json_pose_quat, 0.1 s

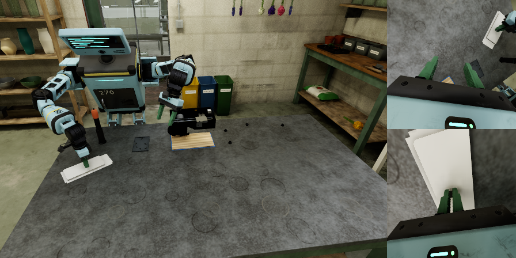R 609 -92 783, 0 0 -100, -84 -55 0, 7. L 638 344 1049, 20 -35 -91, -67 -73 13, 62. Base. Camera 1576 386 1593, -84 9 -54, 10 99 0
{"right": {"position": [0.609, -0.092, 0.783], "rotation": [0.001, 0.880, -0.476, 0.000], "gripper": 0.007}, "left": {"position": [0.638, 0.344, 1.049], "rotation": [0.133, 0.917, -0.341, 0.161], "gripper": 0.062}, "base": [0.000, 0.000, 0.000]}

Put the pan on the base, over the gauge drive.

{"right": {"position": [0.608, -0.093, 0.786], "gripper": 0.000}}
